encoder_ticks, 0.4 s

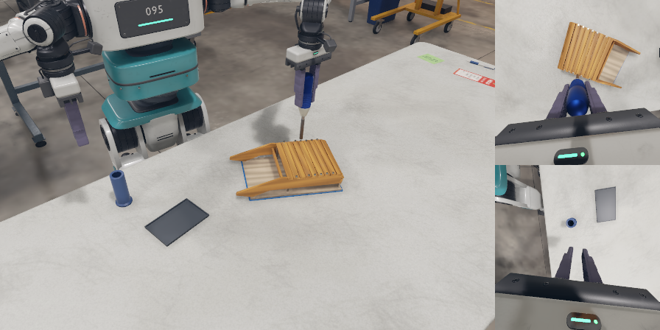R joints 85 65 -65 121 -81 109 -33, 369 -290 271, 0 0 -100, 100 0 0, 22. L joints 89 67 -82 110 -88 96 -131, 422 327 214, 1 0 -100, 9 -100 0, 37. Torso joints 371. Base. Camera 1226 -339 809, -67 39 -63, 51 86 0
3013,2791,1312,3426,1125,3283,1668,22,3061,2807,1117,3302,1046,3146,558,37,371,0,0,2048

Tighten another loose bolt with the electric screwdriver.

3012,2793,1312,3427,1125,3282,1668,22,3063,2798,1120,3326,1046,3150,561,27,372,0,0,2048
